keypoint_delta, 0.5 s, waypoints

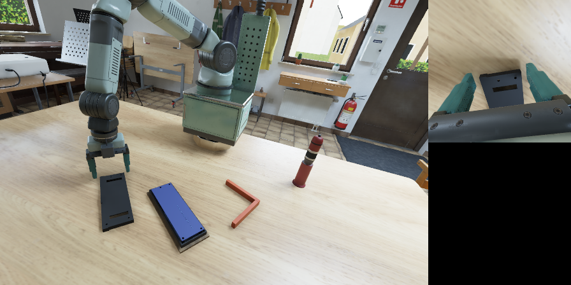R -286 429 512, 0 100 0, 88 0 47, 85. Camera 458, 6 49 87, 99 -12 0

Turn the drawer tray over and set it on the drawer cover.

R518456468493500497505501503
